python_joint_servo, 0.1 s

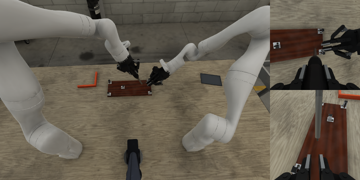R joints -29 55 -37 108 -28 41 128, 440 -135 84, -17 74 -65, 97 22 0, 13. L joints 30 19 -7 103 -18 40 -21, 422 -20 229, 11 -37 -92, -7 -93 37, 28. Camera -90 -4 813, 55 -3 -84, -5 -100 0
right.servo_j([-0.501, 0.952, -0.650, 1.892, -0.484, 0.716, 2.231])
right.gripper.move(0.013)
left.servo_j([0.531, 0.340, -0.116, 1.806, -0.312, 0.695, -0.371])
left.gripper.move(0.028)

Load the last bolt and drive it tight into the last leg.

right.servo_j([-0.366, 0.965, -0.627, 1.779, -0.398, 0.829, 2.189])
left.servo_j([0.546, 0.301, -0.064, 1.806, -0.219, 0.800, -0.432])
left.gripper.move(0.000)
